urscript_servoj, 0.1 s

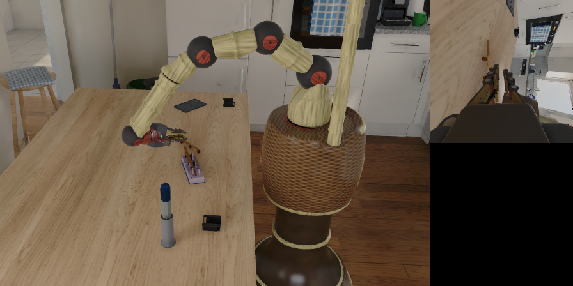R joints -8 54 37 54 -41 95 67, 543 -108 67, -58 -74 -36, -22 -28 93, 10. Torso joints 233. Base. Camera 330 1503 944, 4 -87 -49, -100 -5 1
servoj([-0.1415, 0.9494, 0.6414, 0.9493, -0.7069, 1.6513, 1.1699])
rq_move(236)
set_torso([0.233])
set_base([0.000, 0.000, 0.0000])

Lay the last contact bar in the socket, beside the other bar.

servoj([-0.1938, 0.7776, 0.7387, 1.1079, -0.8006, 1.4631, 1.1456])
rq_move(210)
set_base([0.000, 0.000, -0.0001])
